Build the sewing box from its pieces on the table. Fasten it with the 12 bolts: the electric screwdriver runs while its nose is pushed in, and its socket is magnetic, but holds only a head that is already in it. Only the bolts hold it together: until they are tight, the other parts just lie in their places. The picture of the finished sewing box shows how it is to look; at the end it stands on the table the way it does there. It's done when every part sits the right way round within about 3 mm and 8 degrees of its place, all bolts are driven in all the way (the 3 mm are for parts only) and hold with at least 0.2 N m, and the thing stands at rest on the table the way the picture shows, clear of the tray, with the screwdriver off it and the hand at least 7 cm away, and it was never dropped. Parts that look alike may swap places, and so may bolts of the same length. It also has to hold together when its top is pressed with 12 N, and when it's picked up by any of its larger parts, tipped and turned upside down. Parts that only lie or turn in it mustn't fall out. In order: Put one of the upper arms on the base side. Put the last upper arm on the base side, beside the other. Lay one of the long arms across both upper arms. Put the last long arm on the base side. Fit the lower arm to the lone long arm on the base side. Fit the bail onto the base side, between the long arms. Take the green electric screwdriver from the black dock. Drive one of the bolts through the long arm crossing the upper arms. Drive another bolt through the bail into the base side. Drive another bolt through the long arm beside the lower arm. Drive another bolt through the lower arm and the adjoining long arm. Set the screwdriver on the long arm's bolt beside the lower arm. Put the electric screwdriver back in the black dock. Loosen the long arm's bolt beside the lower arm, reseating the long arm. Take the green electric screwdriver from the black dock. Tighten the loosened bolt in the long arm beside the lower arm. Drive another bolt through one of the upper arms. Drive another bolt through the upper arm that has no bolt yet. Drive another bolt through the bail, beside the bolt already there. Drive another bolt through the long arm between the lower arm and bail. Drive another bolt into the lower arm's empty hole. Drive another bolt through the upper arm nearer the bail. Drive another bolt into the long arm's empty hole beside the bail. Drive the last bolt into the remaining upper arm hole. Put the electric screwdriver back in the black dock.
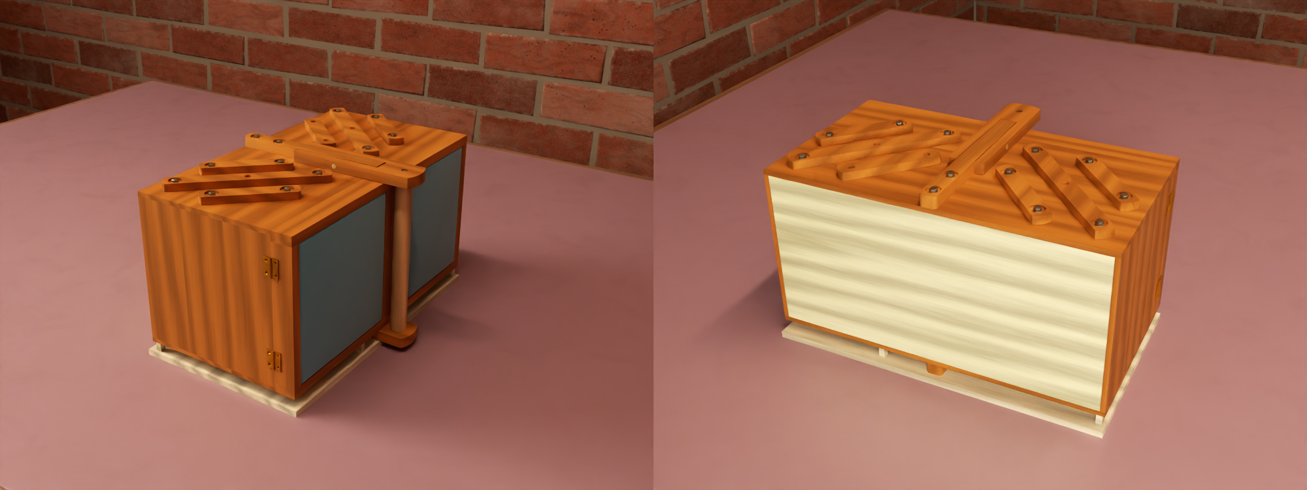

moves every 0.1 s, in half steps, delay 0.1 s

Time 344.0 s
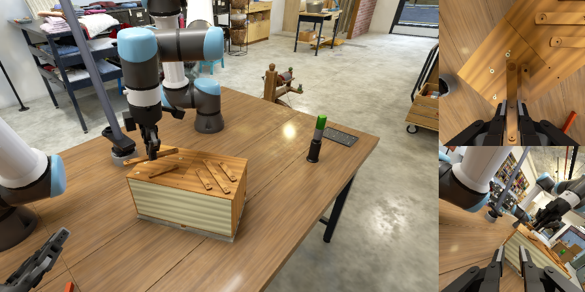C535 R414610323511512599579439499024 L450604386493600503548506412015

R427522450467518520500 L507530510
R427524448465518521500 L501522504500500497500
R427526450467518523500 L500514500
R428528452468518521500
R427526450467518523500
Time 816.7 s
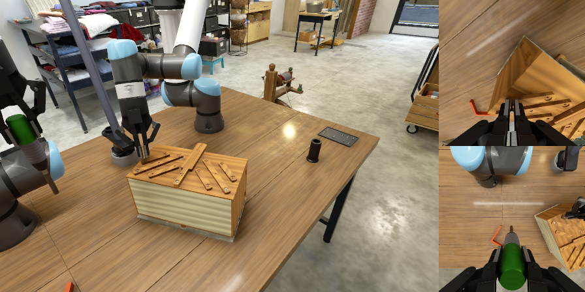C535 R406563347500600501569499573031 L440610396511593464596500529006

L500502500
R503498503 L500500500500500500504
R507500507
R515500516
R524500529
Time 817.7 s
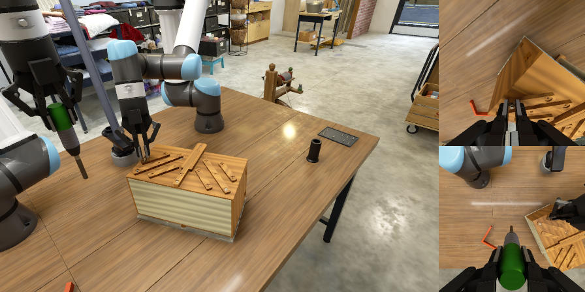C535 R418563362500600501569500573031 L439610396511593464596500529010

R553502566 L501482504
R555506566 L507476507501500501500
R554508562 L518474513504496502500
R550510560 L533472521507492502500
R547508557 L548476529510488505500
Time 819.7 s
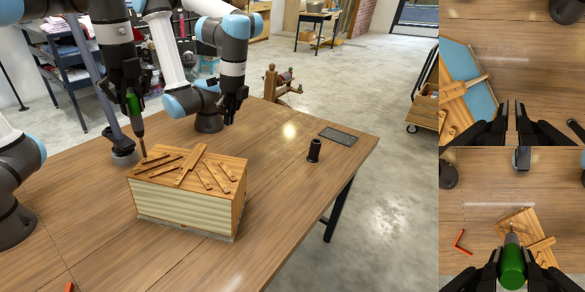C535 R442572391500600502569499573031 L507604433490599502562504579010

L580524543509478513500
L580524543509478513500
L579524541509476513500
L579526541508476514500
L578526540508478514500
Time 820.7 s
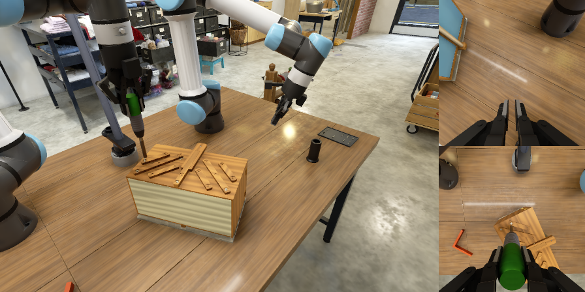C535 R442572391500600502569499573031 L550617454459591502519506598010

L575528540502476514500
L574526538502476514500
L575526537502476514500
L576526535501476516500
L578526537498476515500
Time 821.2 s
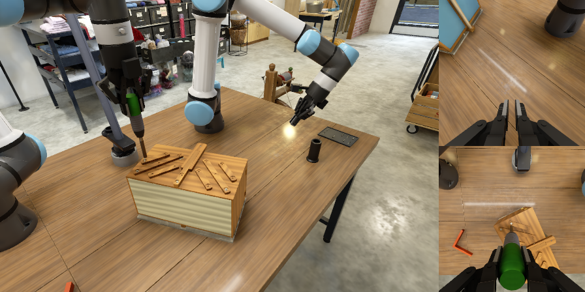C535 R442572391500600502569499573031 L569624463448585494497506600010

L578524537498474515500
L579524536498474515500
L578526537498474515500
L575526537498474515500
L576524538495474515500
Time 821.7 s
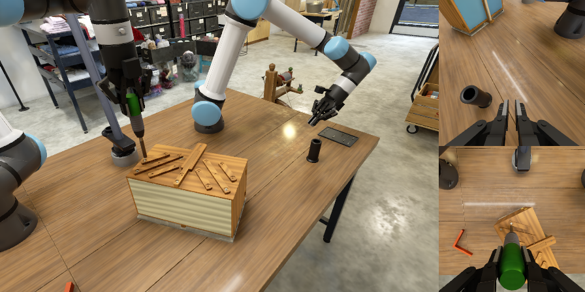C535 R442572391500600502569499573031 L590631473439576478472505596010

L578522537495474515500
L578522540495474515500
L576524538494472514500
L578524537494472514500
L578524537494472514500
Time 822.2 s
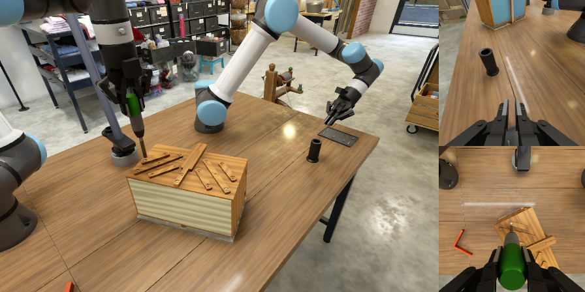C535 R442572391500600502569499573031 L612637484437566459448503585010

L576524538492472512500
L574524535492474512500
L568526530492476512500
L556530522493478510500
L539530513494484505500
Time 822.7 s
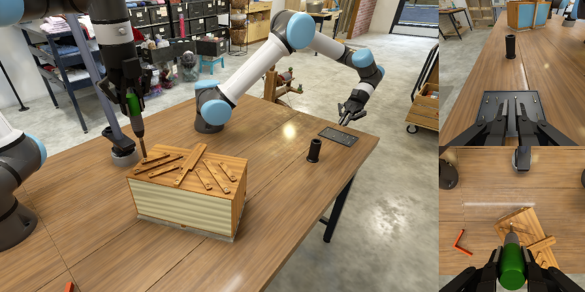C535 R442572391500600502569499573031 L632643493442556441429500570010

L521528505496490504500
L508522500497494503500
L501514499
L500508497
hold
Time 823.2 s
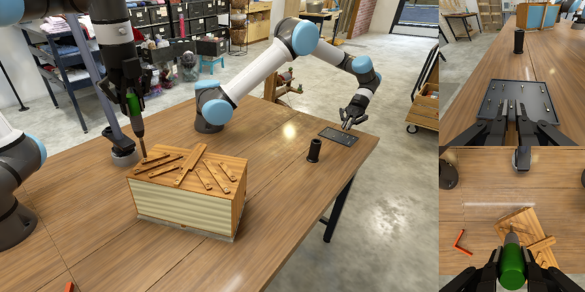C535 R442572391500600502569499573031 L636649494444552436424500565010

hold
L500500500
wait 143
R499500501
R497502503
R496506504
R493508507
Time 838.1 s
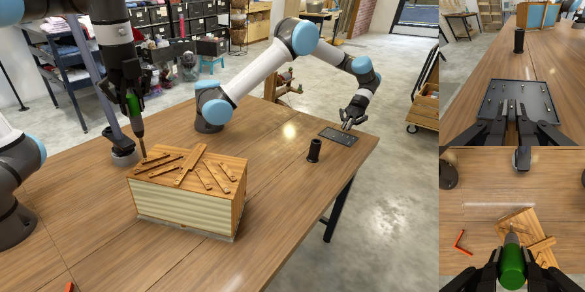C535 R442572391500600502569499573031 L636650494444552436424500565010

R493508507
R497506506
R499506501
R500504500
R500504500
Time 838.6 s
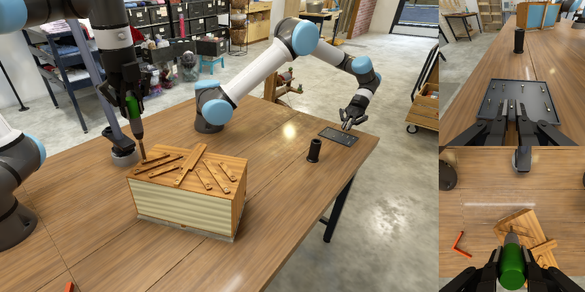C535 R440575393500600501569499573031 L636650494444552436424500565010

hold
R501504499
R503504500
R501504501
R499504501
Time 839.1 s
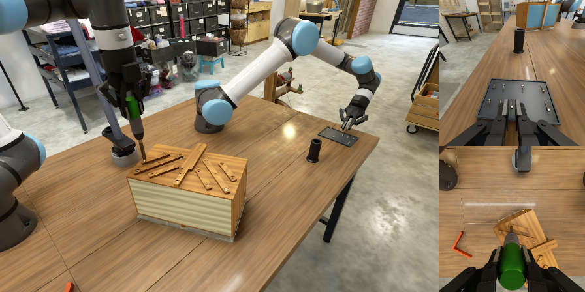C535 R441575393500600502569499573031 L636650494444552436424500565010

hold
R497504500
hold
R499504499
hold
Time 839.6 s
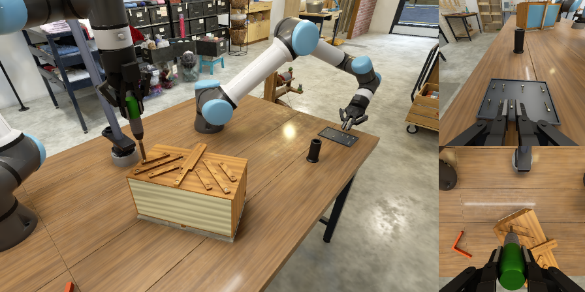C535 R440575393501600501569499573031 L636650494444552436424500565010

hold
R500504500
hold
hold
hold
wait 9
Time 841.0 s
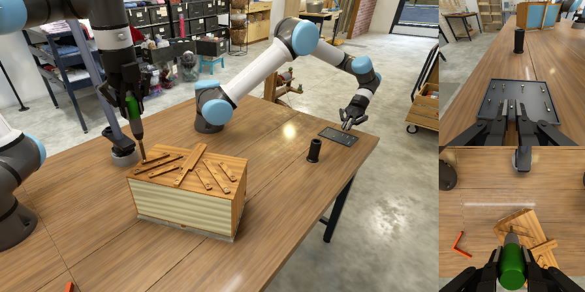C535 R440575393500600502569499573031 L636650494444552436424500565010

hold
hold
hold
R500506500
R500508500
R500508500
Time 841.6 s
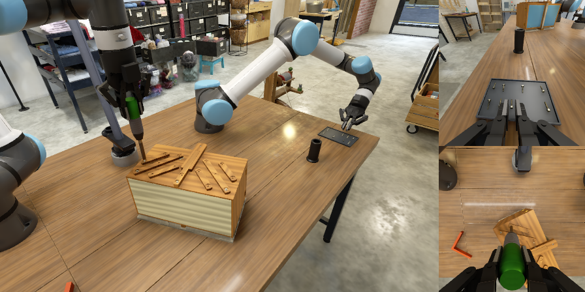C535 R440575393500600501569499573031 L636650494444552436424500565010

R500508500
R500508500
R500508500
hold
hold
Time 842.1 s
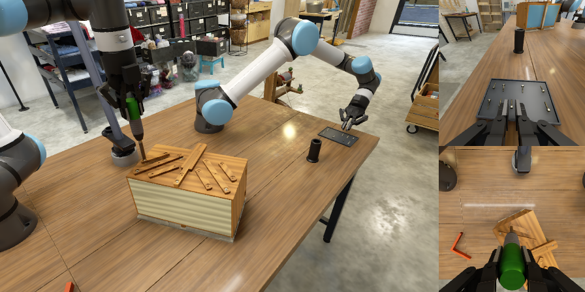C535 R440576393500600503569498573031 L636650494444552436424500565010

hold
R500508497
hold
hold
R501508499
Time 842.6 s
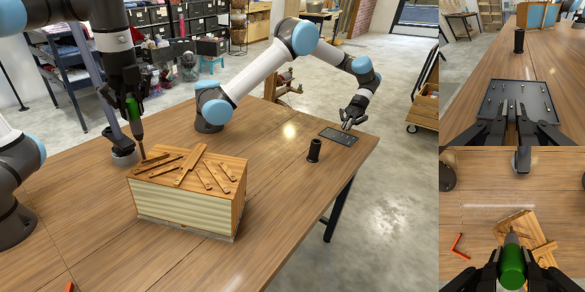C535 R440576393499600503569498573031 L636650494444552436424500565010

hold
hold
R502508496
hold
hold
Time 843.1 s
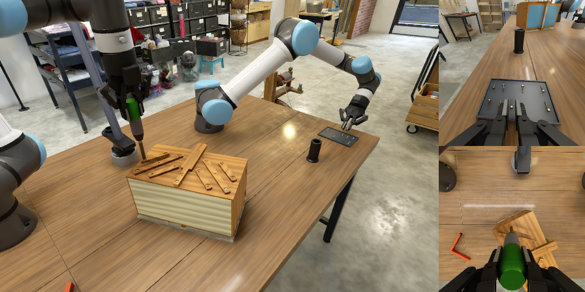C535 R440576393499600504569498573031 L636650494444552436424500565010

R501508499
hold
hold
R502510496
hold
R500498500500500500500
